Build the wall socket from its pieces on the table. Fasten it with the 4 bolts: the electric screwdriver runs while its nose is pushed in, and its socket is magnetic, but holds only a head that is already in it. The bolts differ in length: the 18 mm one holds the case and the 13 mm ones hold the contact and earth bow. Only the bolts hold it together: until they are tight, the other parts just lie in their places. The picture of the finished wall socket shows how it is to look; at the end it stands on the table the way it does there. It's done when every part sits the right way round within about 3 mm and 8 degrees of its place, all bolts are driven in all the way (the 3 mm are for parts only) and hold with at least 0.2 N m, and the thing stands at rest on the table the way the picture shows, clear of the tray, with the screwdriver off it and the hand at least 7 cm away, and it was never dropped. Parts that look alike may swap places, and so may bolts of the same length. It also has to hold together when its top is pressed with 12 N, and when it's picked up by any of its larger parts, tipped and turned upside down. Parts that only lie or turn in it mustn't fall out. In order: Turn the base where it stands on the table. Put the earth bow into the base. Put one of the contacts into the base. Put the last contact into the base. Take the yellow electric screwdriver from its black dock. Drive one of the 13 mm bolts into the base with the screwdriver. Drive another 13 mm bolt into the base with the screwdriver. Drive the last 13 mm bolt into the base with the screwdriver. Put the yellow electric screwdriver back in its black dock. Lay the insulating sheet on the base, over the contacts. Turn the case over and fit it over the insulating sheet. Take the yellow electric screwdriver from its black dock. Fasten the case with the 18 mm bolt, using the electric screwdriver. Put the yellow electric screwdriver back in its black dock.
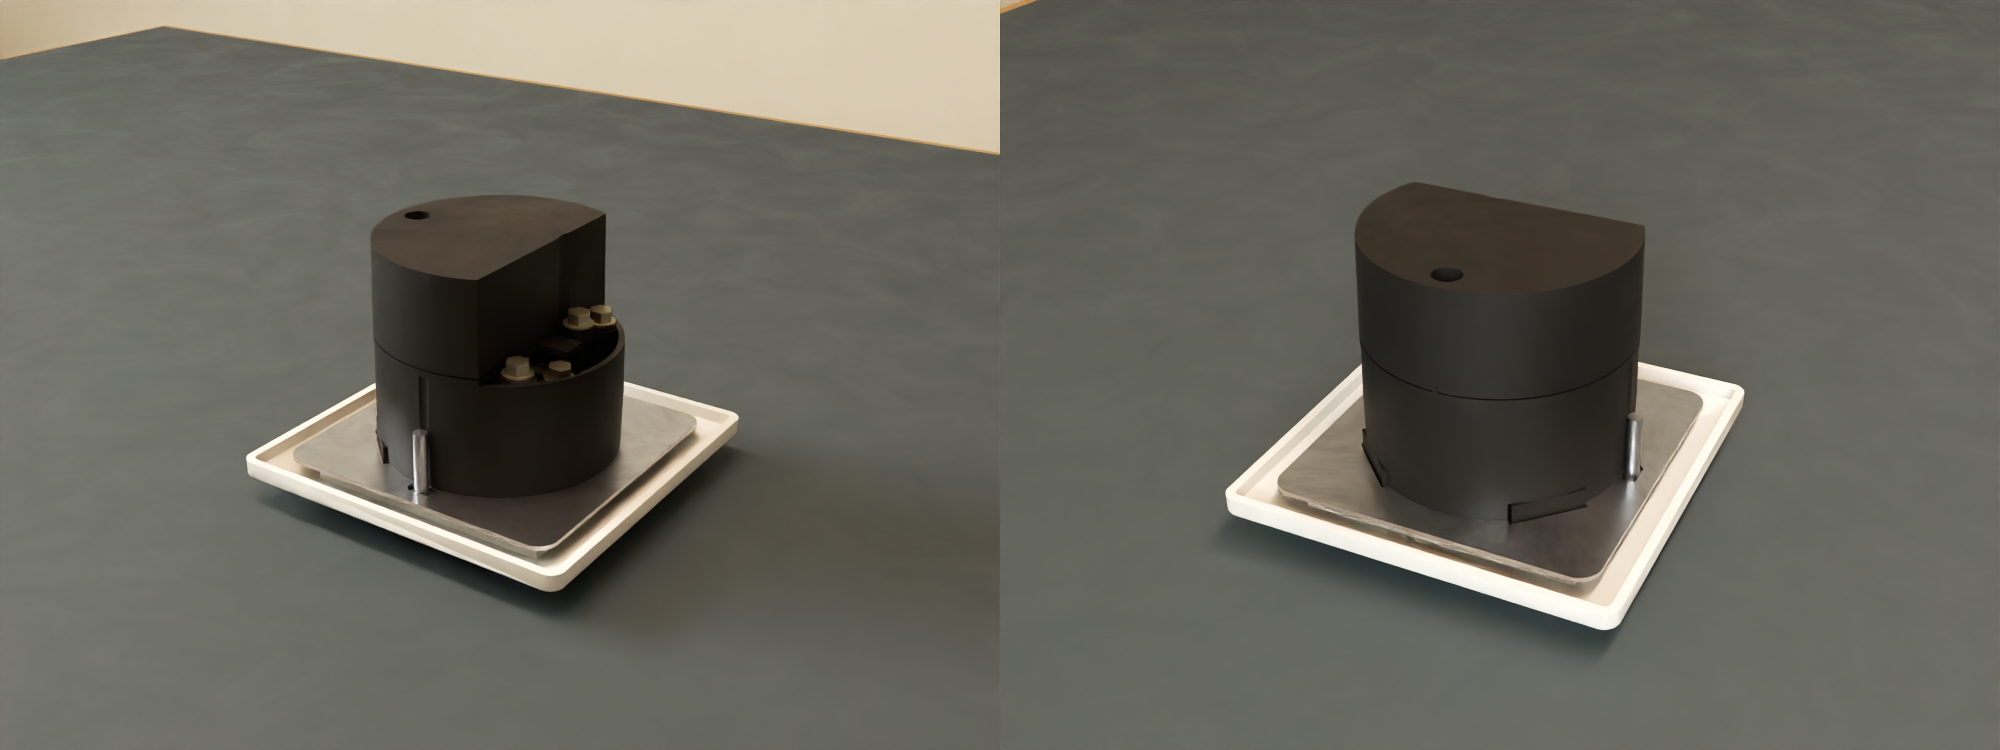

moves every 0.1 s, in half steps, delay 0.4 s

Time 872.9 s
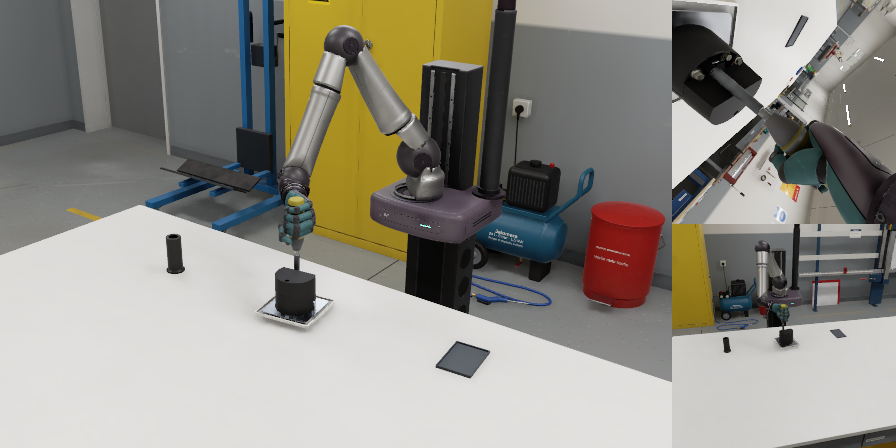C523 R472667636446507416583515447000t536562604i520534573m505535574r491528569l480528568e507578722

hold
hold
Rt498512492
hold
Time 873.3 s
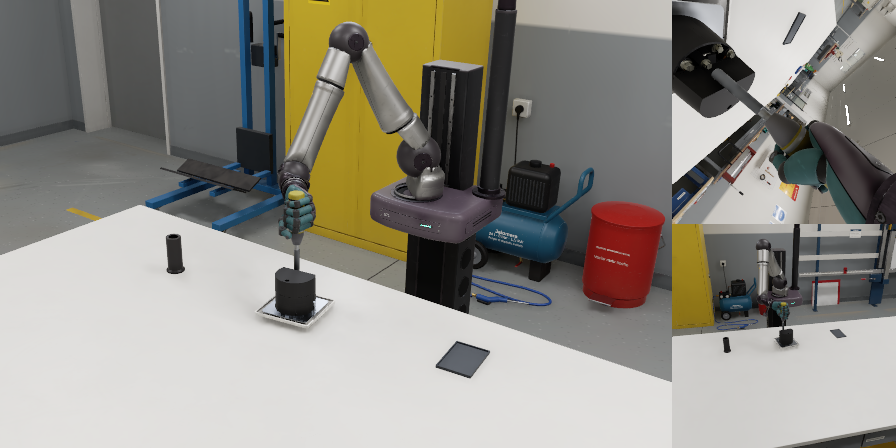C523 R472663636445506416583515447000t536562604i520534573m505535574r491528569l480528568e510576722

hold
hold
Ri501510480
hold
hold
hold
hold
Ri502510481
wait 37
Rl497513480
Rr498512481
hold
hold
Rl498513479
hold
hold
hold
hold
hold
hold
hold
hold
hold
hold
hold
hold
hold
hold
hold
hold
Rl498513479
hold
hold
Rm500508476r499512482
hold
hold
hold
Ri501511482
hold
hold
hold
hold
hold
Rr499512481
hold
hold
Ri502510481
hold
hold
hold
hold
Rr498512481
hold
hold
hold
hold
hold
hold
hold
hold
hold
hold
hold
Rl498513478
Rt497511493
hold
hold
hold
hold
hold
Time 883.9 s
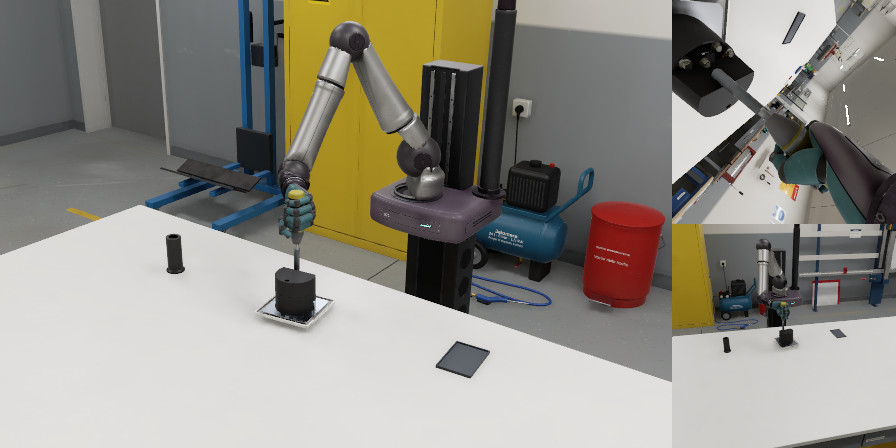C523 R472663636445506416583515447000t536562603i520534573m505535574r491528569l480528568e510576722

Rr499512481
Rt498511493
hold
hold
hold
Rl498513479
hold
hold
hold
hold
hold
hold
hold
hold
hold
hold
Rt499511493
Ri502510481
hold
hold
hold
hold
Rt498511494
hold
hold
hold
Rt497512493
hold
hold
hold
Rt498512492
hold
hold
hold
hold
Rm501508476
hold
hold
hold
Rr498512482
Rm500508476
hold
hold
hold
hold
hold
hold
hold
hold
hold
hold
hold
Rr499512481
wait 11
Rm500508476
hold
hold
Rt497511493
Rr498512481
hold
R502494504
R503488506
R504478510
R503466511
R493458519501504499500l498514480
R478452526501506499500
R454458539500512500500
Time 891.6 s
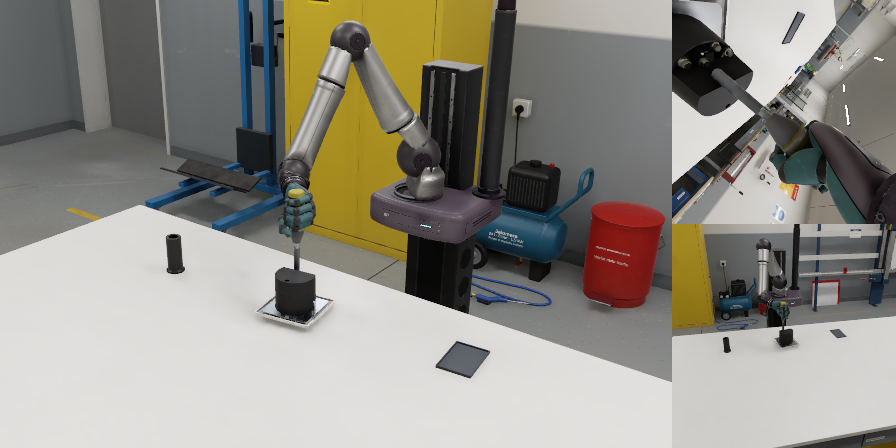C523 R472662637445506416583515447000t536562603i520534573m505535574r491528569l480528568e511575722

R430468553500518500500t498511493
R411482567500524500500l498513479
R397492576500528500500
R392498582500528500500
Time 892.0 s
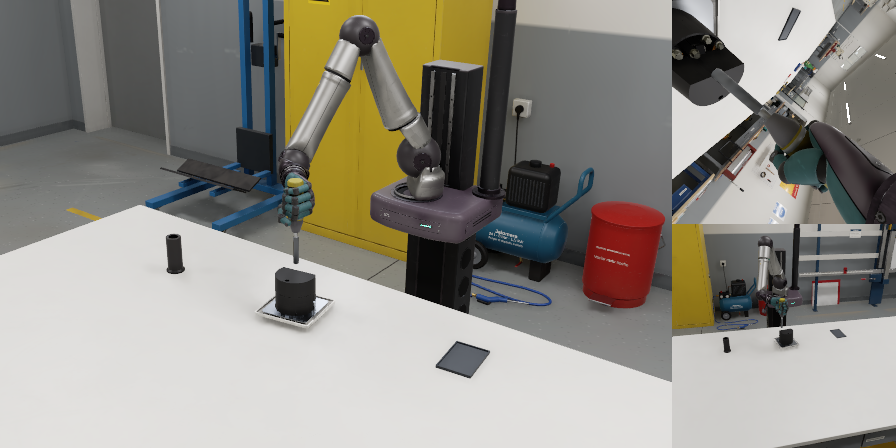C523 R470656640444507418582515445000t536562603i520534573m505535574r491528569l480528569e516572724

R389500582500530500500
R389500585501530499500e474516525
R389498585501530499500
R387498586500530500500
